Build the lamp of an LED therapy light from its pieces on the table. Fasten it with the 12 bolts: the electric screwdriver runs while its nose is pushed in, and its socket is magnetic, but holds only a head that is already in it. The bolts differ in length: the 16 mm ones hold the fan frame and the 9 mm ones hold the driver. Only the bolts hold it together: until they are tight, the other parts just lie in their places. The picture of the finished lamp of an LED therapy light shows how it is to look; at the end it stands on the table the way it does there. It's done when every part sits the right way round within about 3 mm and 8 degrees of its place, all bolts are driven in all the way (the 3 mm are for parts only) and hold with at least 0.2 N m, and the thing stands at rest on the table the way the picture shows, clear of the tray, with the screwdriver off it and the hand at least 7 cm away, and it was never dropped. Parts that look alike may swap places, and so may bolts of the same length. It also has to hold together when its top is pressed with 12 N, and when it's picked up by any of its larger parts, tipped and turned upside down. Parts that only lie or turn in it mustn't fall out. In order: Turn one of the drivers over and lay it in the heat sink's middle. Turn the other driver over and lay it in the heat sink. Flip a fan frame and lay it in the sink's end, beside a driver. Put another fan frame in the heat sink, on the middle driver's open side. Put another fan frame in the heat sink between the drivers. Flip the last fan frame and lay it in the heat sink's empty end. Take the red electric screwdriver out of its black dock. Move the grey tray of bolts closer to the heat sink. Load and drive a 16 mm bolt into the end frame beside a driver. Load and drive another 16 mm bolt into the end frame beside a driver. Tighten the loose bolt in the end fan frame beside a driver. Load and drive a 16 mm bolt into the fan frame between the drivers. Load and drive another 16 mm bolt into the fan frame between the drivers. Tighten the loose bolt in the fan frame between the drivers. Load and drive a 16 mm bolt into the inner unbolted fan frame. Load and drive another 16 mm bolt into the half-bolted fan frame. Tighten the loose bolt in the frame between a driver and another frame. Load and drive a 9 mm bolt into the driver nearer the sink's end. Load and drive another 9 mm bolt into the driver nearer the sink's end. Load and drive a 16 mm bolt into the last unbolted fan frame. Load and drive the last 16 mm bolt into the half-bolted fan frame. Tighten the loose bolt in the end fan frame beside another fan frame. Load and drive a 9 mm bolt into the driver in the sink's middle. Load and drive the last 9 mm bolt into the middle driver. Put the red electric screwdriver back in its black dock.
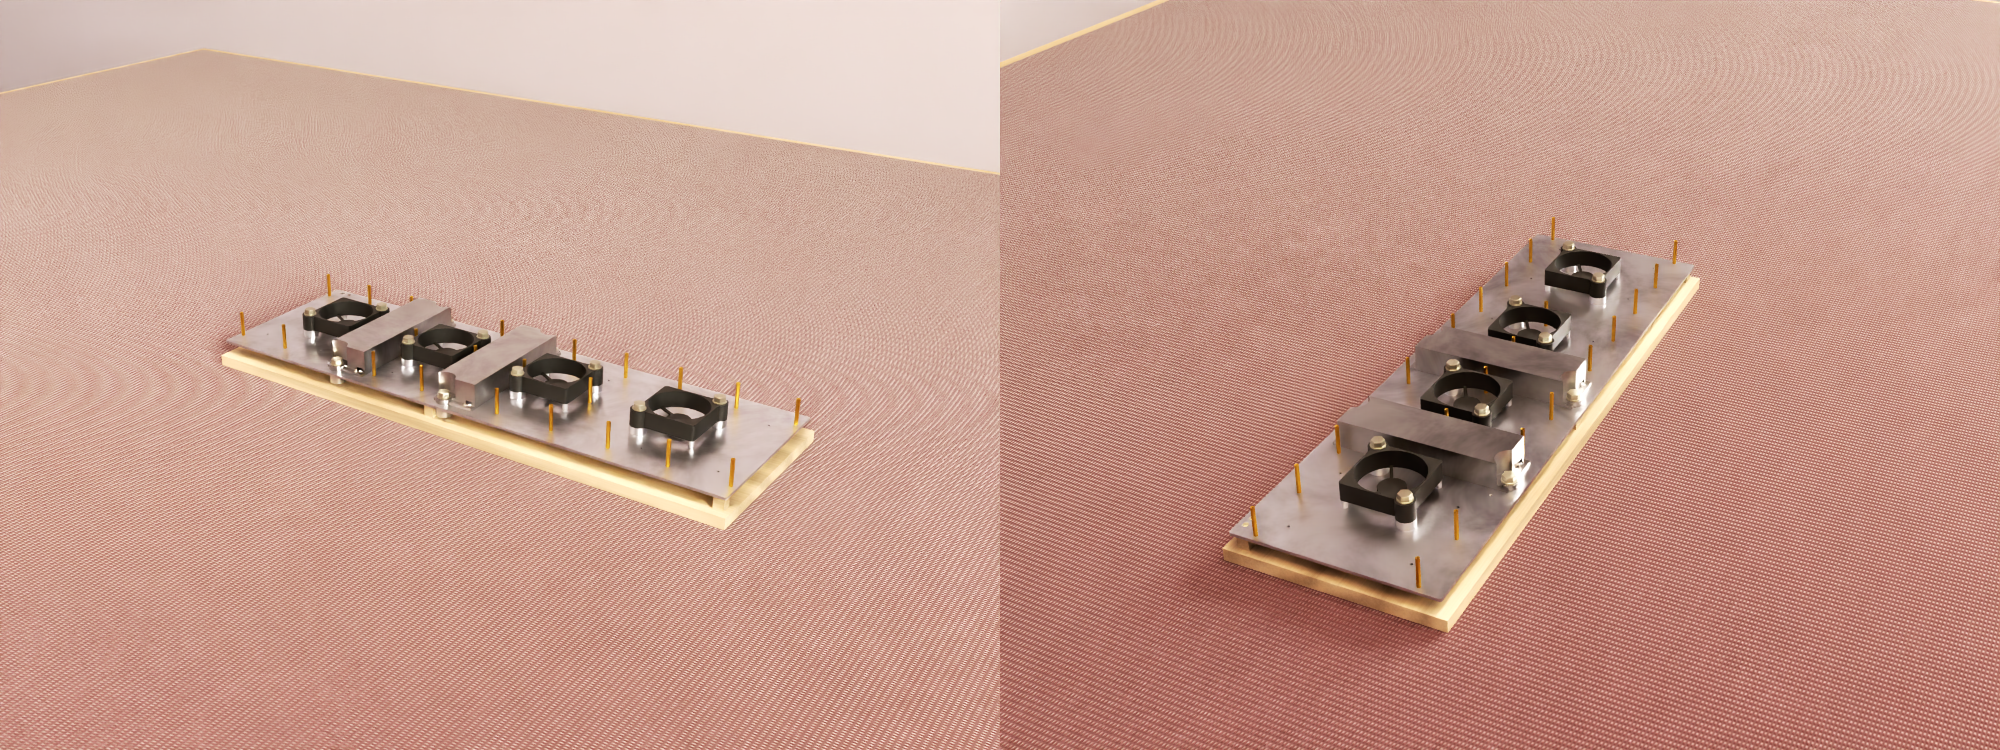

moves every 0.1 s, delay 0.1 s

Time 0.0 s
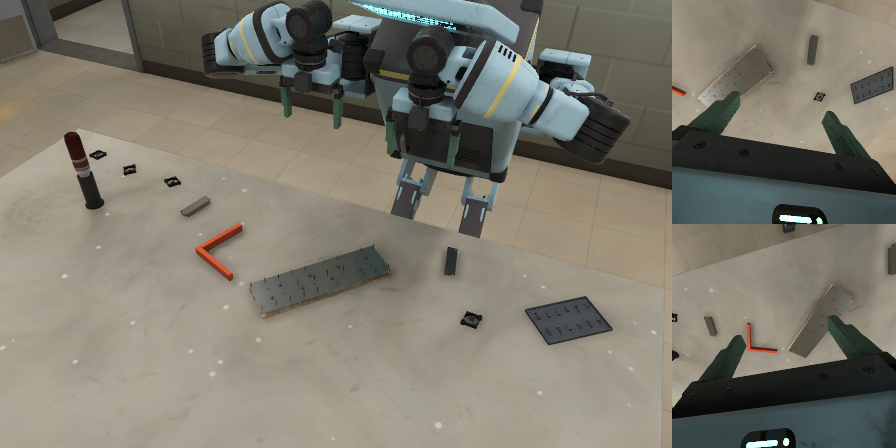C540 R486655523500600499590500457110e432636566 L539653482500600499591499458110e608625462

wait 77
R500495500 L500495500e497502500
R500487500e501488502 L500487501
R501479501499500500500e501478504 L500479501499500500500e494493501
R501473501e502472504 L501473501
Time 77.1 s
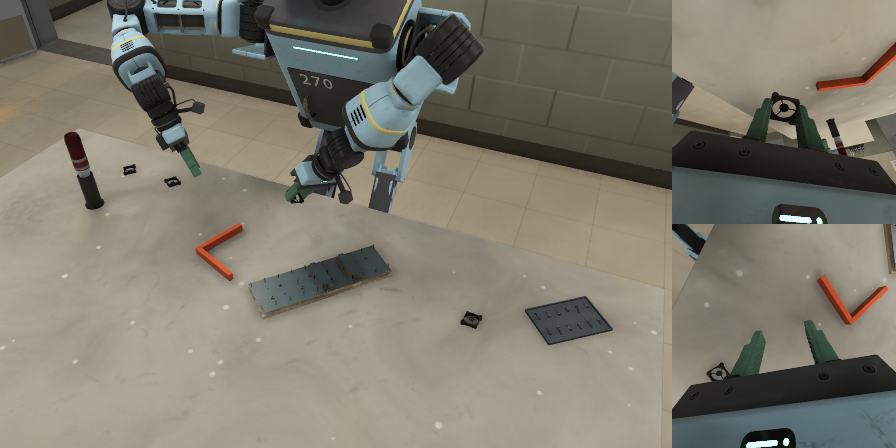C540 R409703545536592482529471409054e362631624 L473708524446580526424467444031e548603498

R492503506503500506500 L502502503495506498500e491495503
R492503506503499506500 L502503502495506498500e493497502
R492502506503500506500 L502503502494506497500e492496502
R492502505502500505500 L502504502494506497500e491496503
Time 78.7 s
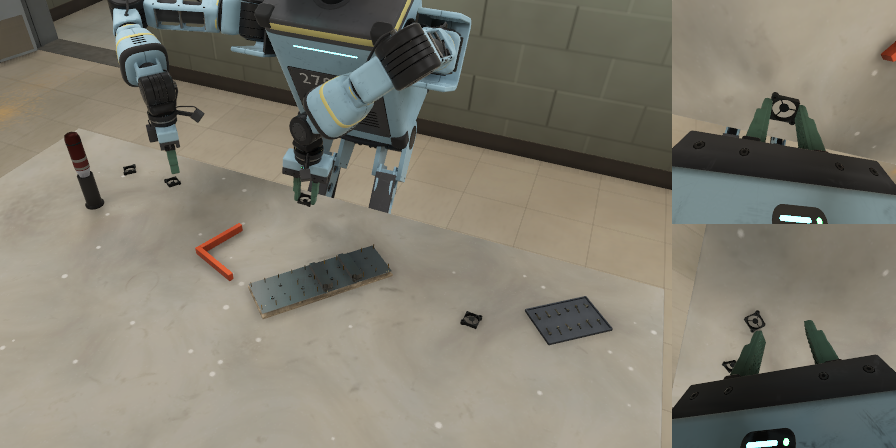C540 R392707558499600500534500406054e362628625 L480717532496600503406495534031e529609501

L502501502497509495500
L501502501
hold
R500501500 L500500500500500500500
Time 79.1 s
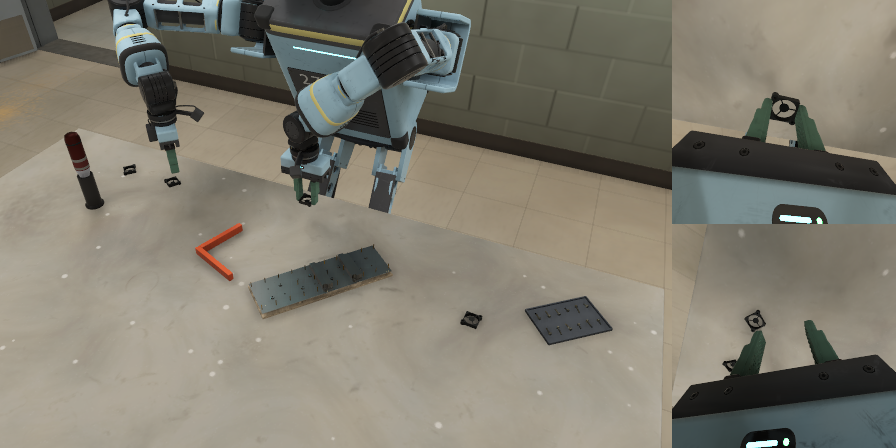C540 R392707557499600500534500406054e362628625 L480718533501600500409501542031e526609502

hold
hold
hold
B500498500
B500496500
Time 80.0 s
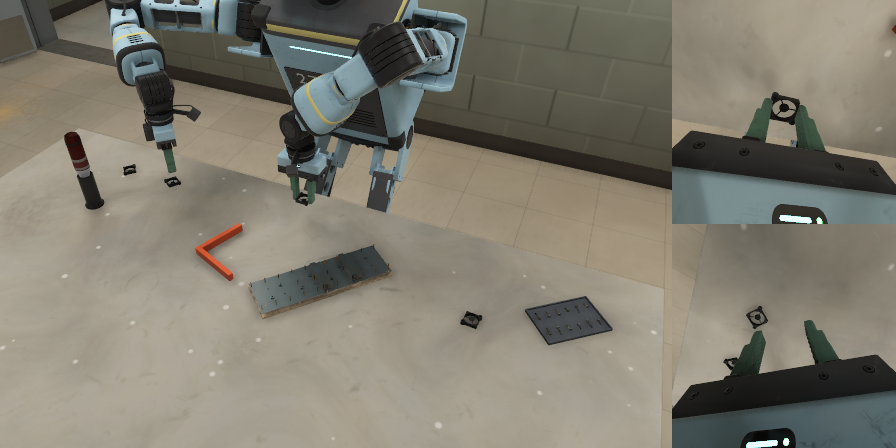C540 R389707559499600500534500406054e359628626 L477717534501600500409501542031e523609504

B500486500
B500484500
B500482500
B500480500
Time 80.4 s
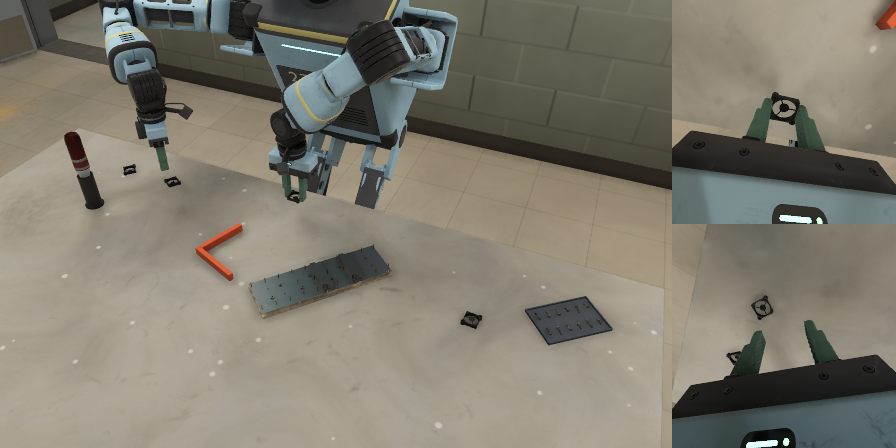C540 R383707562499600500534500406054e353628629 L471717537501600500409501542031e517609507

B500479500
B500477500
B500475499
B500473499
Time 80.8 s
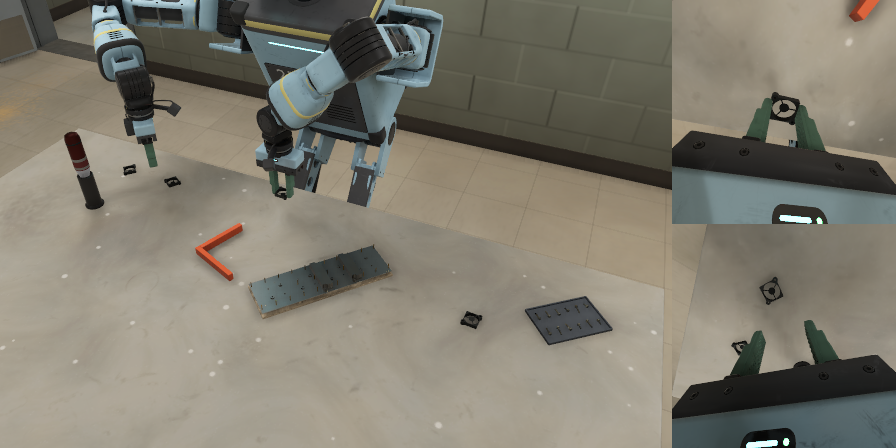C540 R374707566499600500534500406054e344628633 L462717541501600500409501542031e507609511

B500472500
B500470500
B500469500
B500468500
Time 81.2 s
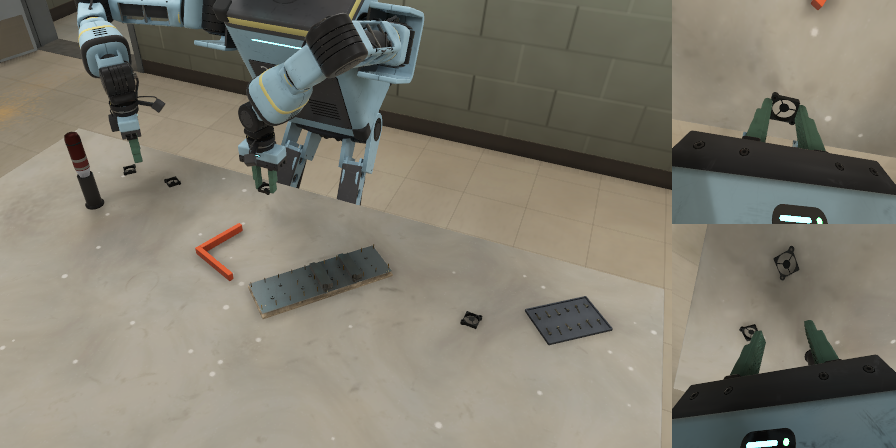C540 R362707572499600500534500406054e332628639 L450717547501600500409501542031e496609516

B500466500
B500465500
B500464500
B500464499
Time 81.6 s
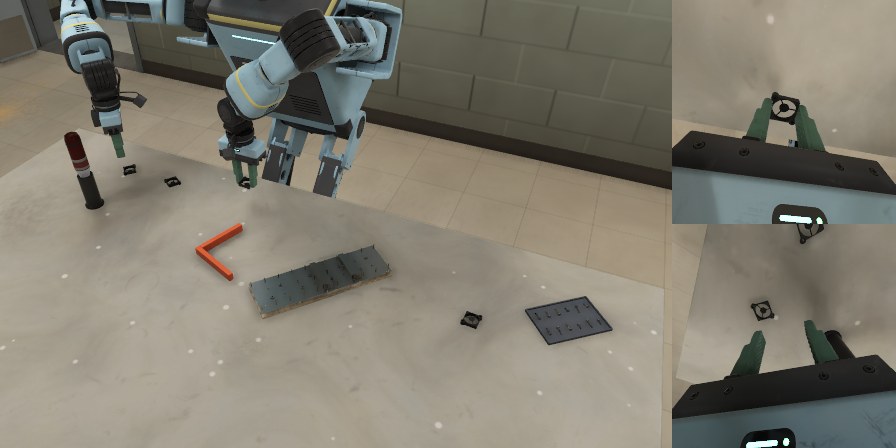C540 R348707578499600500534500406054e318628645 L436717553501600500409501542031e482609523

B500463499
B500462500
B500461500
B500460500
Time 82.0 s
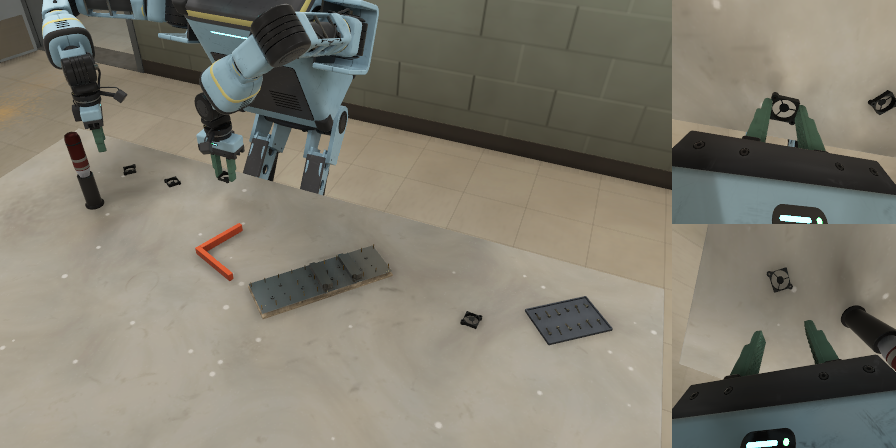C540 R333707585499600500534500406054e304628652 L421717560501600500409501542031e467609529

B500460500
B500460500
B500459499
B500459499
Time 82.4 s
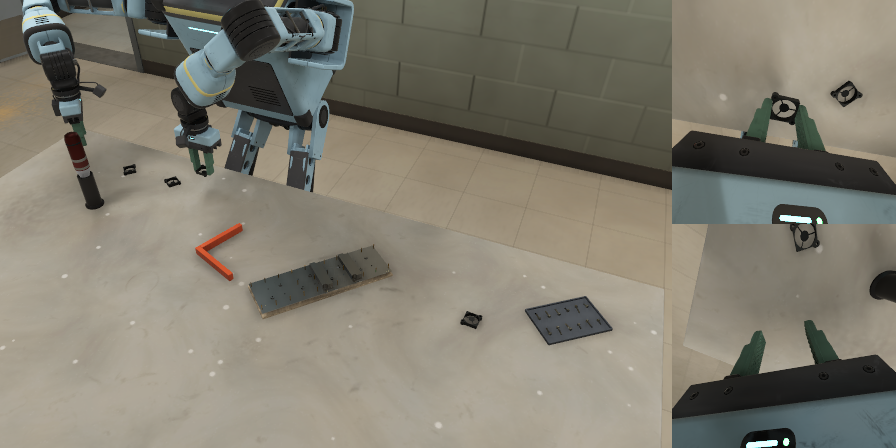C540 R317707593499600500534500406054e288628660 L405717568501600500409501542031e451609537

B500459500
B500460500
L500500500 B500460500
B500460500
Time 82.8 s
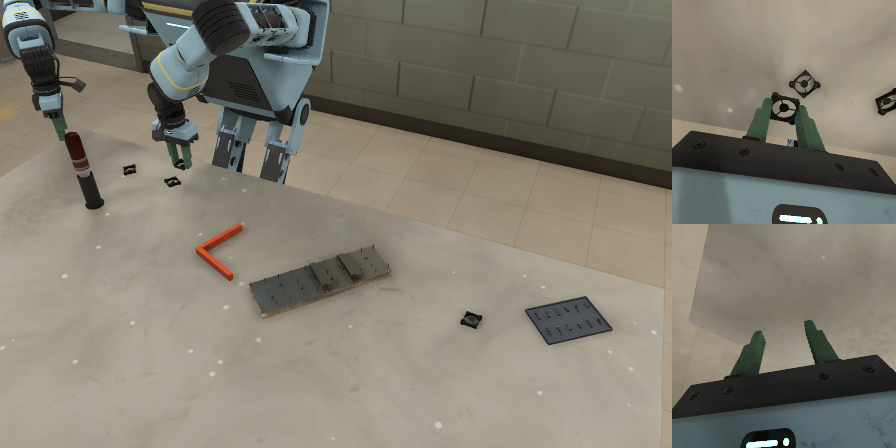C540 R301707600499600500534500406054e272628668 L389717575501600500410501543031e435609544

B500460500
B500461500
B500462500
B500463499
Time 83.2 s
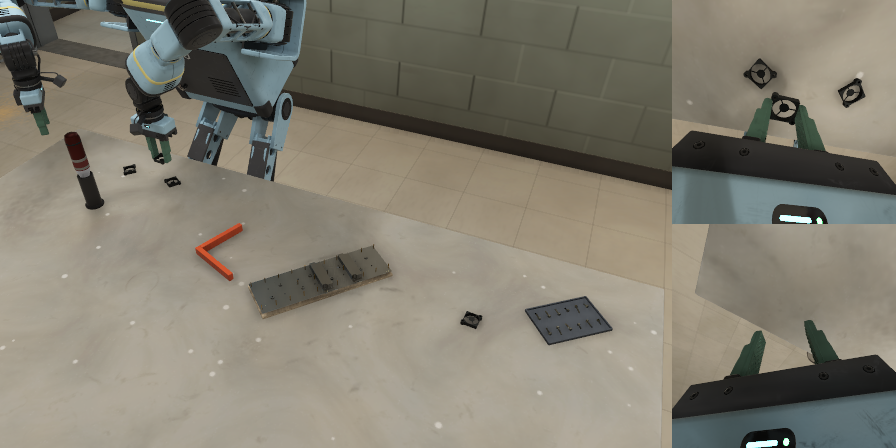C540 R286707608499600500534500406054e256628675 L373717583501600500410501543031e419609552

B500463499
B500464500
B500465500
B500466500
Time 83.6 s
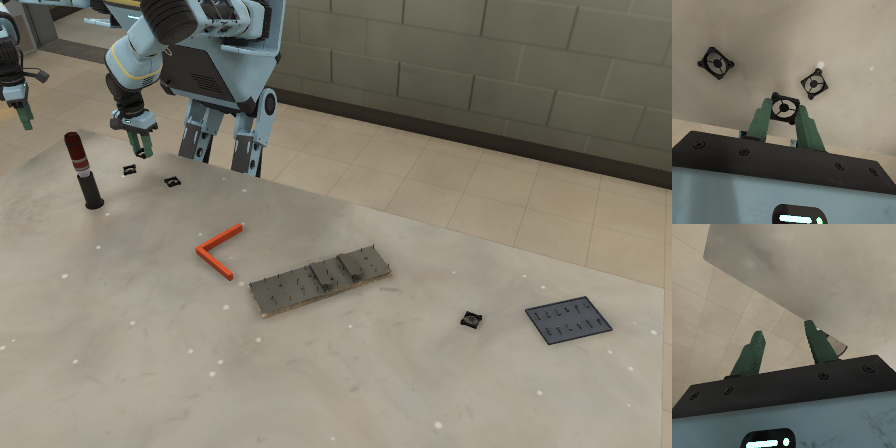C540 R271707615499600500534500406054e242628682 L359717590501600500410501543031e405609558

B500467500
B500469500
B500470500
B500472500
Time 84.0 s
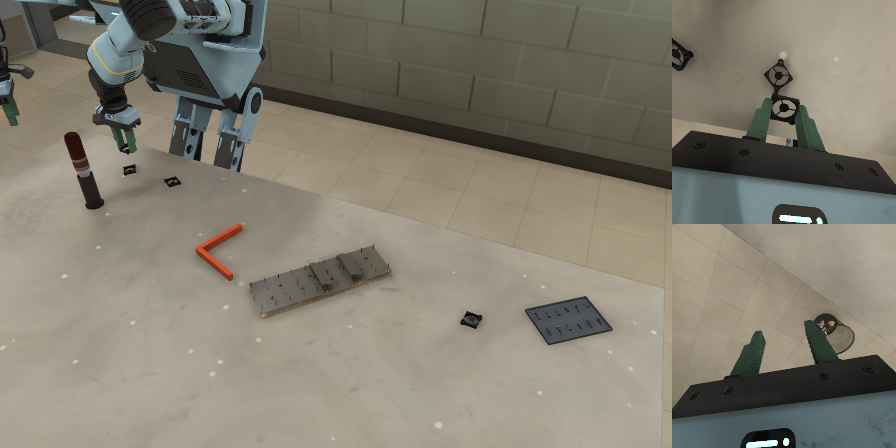C540 R259707621499600500534500406054e229628688 L346717595501600500410501543031e392609564

B500473500
B500475499
B500477499
B500478500
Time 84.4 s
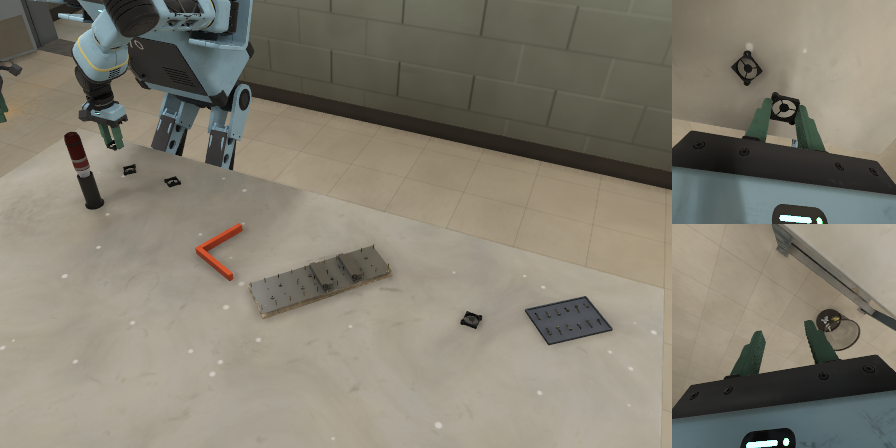C540 R249707625499600500534500406054e219628693 L336717600501600500410501543031e382609569

B500480500
B500482500
B500484500
B500486500
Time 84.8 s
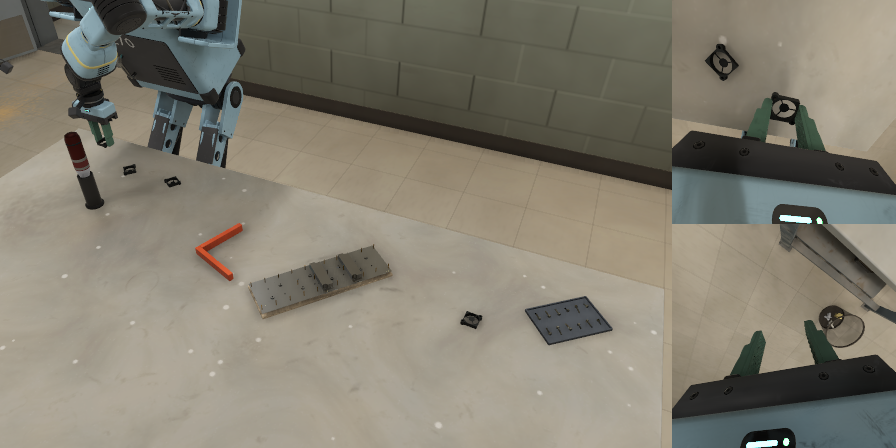C540 R241707629499600500534500406054e212628696 L329717604501600500410501543031e375609573

B500488500
B500490500
B500492500
B500494500
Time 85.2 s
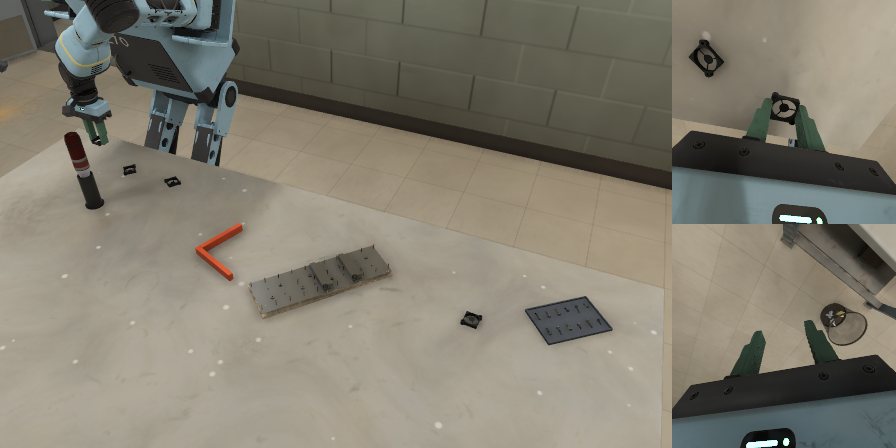C540 R237707631499600500534500406054e208628698 L325717606501600500410501543031e371609574

B500496500
hold
hold
hold
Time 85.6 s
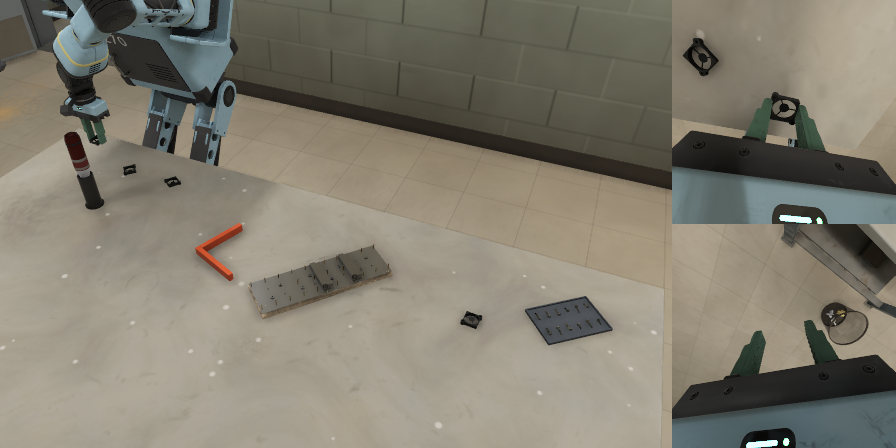C540 R236707631499600500534500406054e207628699 L324717606501600500410501543031e370609575

hold
hold
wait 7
L500502500
L499507499
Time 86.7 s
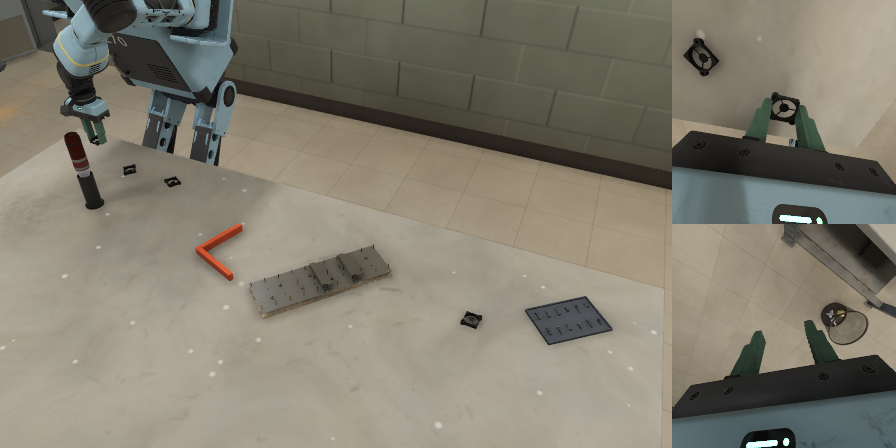C540 R237707631499600500534500406054e207628699 L324717606501600500410501543031e370609575

L498513498500499500500
L497518499
L498520499e496520495
Re500500500 L498516499e500521494
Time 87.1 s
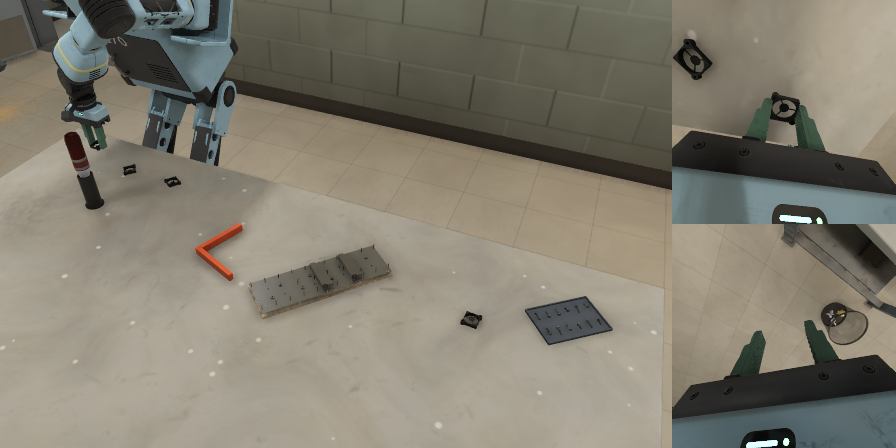C540 R237707631499600500534500406054e207628698 L323724606501600500409501542031e367615574

L498510498499499501500
hold
hold
hold
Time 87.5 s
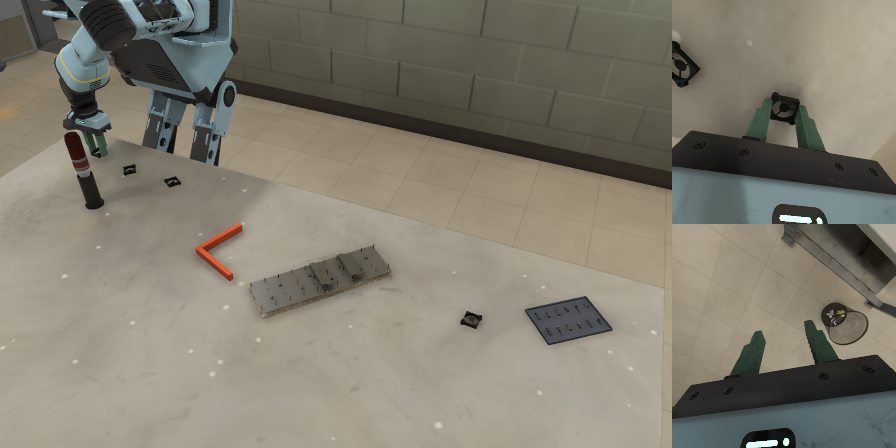C540 R236707631499600500534500406054e207628699 L323727605500600499409501541031e367618573

hold
hold
L500501500
L500503500501500499500
L500504500e502508497
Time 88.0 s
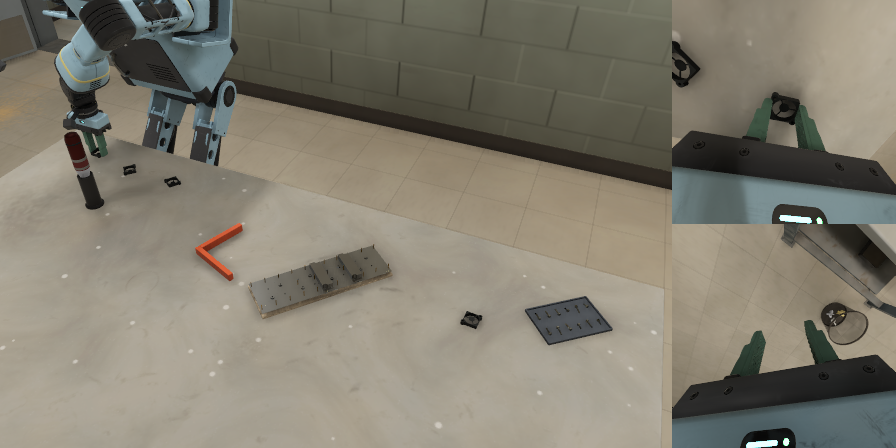C540 R237707631499600500534500406054e207628699 L323728605501600500409501541031e367619573

L499505499
L499505499e504511496
L500504500e505512495
Re500501500 L500505500
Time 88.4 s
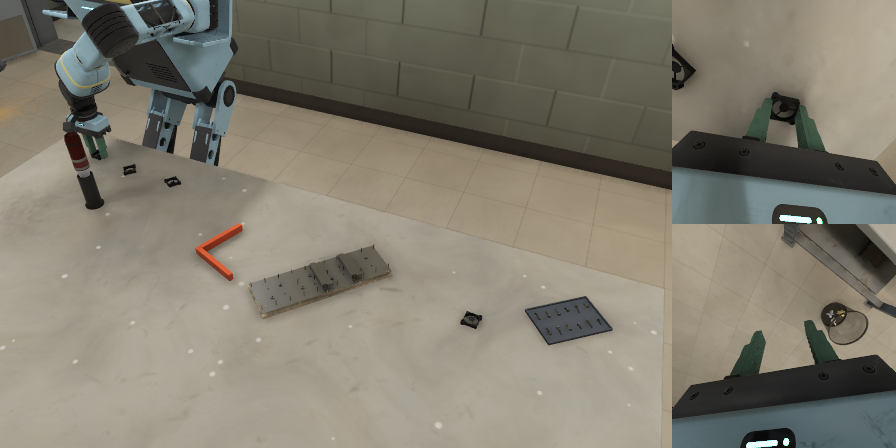C540 R236707631499600500534500406054e207628699 L322730605501600500409501541031e369623571

L500506501e502509498
R500501500500500500500e500501500 L499500500e500500500
hold
hold
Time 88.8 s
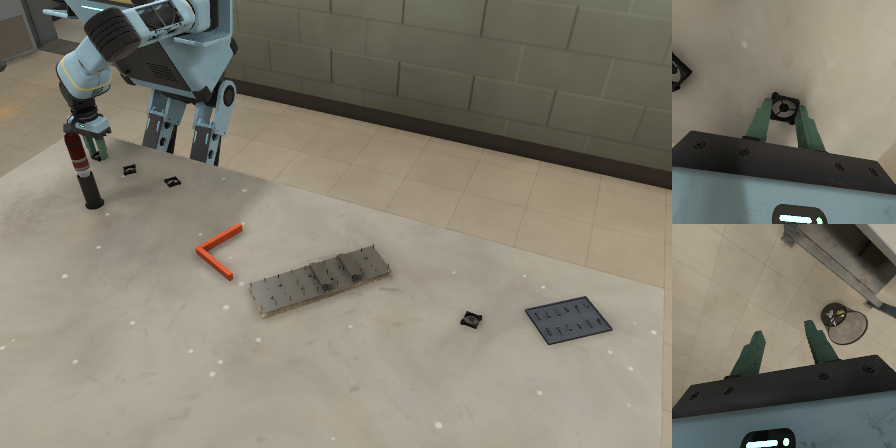C540 R237708632500600501534501406054e207630698 L322730605501600500409500541031e369625571

L500500500
hold
hold
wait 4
L500500500500500500522
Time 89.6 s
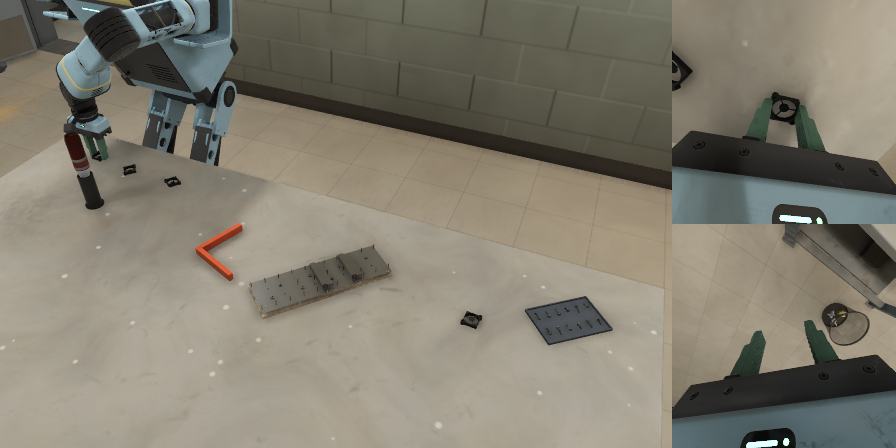C540 R237708632500600500534501406054e207629699 L322730605501600500409501541031e369625571

hold
hold
hold
L500499499
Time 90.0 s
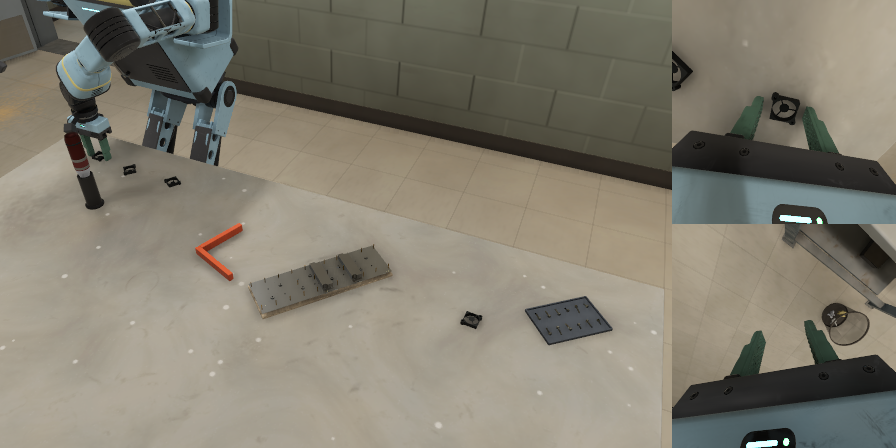C540 R237708632500600500534501406054e207629699 L322730605501600500409501541053e369625571

L499493499
L499486500
L500480500
L501478500
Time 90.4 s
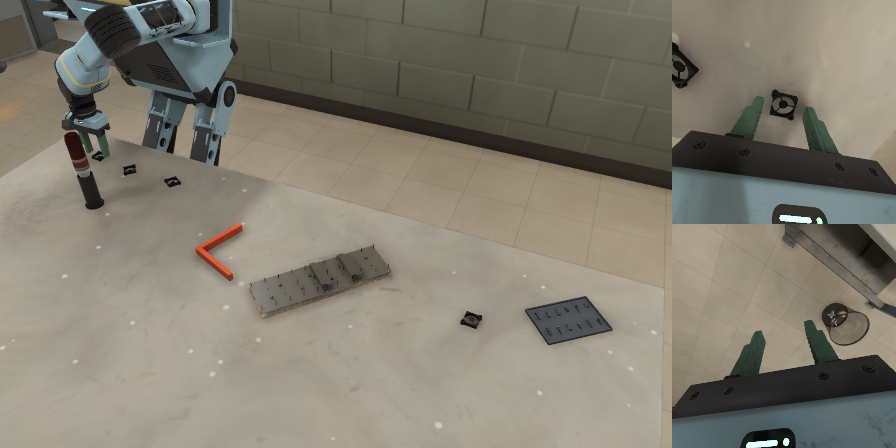C540 R237708632500600500534501406054e207629699 L322725605501600500409501541053e371621571

L500481500
L500487500
L500493500500500500500
hold
